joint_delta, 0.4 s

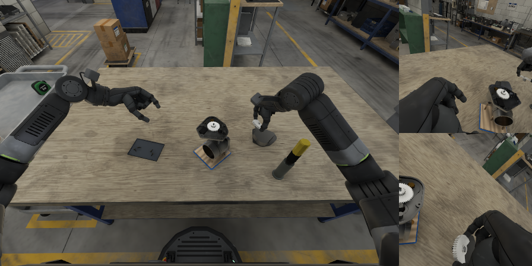R joints 43 40 -31 111 43 -94 32, 488 -223 962, -10 0 -100, 99 12 -10, 29, tips 14 16 124, 15 75 125, 7 45 63, -10 43 56, -22 42 51. L joints 45 51 -35 97 98 -61 20, 487 167 1021, -26 -68 -69, -93 36 -1, 37, tips 15 -11 124, 15 -83 126, 6 -44 74, -10 -40 66, -22 -39 59. Torso joints 324. Base. Head 0 50. Camera 78 0 1410, 63 0 -78, 0 -100 0

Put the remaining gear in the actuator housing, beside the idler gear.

R631336309501301301611485t502522496i502479495m500500500r500500500l500500500 L483505516493530505496500t500501500i500500500m500500500r500500499l500500500 B500500500
